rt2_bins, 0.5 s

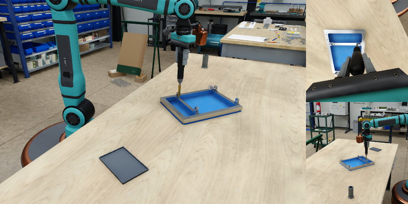R 604 78 213, -1 -1 -100, -83 56 0, 35. Base. Camera 826 -944 518, -30 85 -44, 94 33 0

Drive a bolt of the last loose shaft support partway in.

0 127 128 127 128 128 128 255 128 128 128
